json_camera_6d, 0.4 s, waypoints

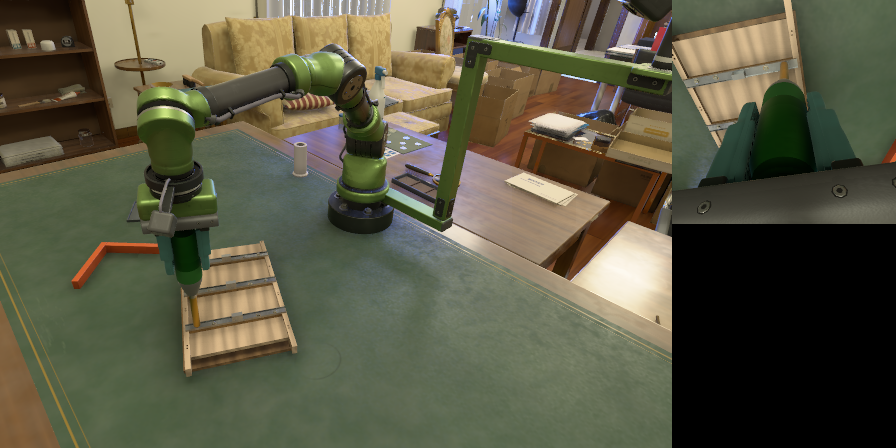R -217 53 622, -9 80 59, -95 11 -30, 38. Camera 1331, 5 -85 -53
{"arm": {"position": [-0.217, 0.053, 0.622], "rotation": [0.308, 0.589, -0.747, -0.947, 0.112, -0.302], "gripper": 0.038}}

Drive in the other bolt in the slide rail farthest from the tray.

{"arm": {"position": [-0.220, 0.055, 0.630], "rotation": [0.304, 0.565, -0.767, -0.950, 0.117, -0.290], "gripper": 0.028}}
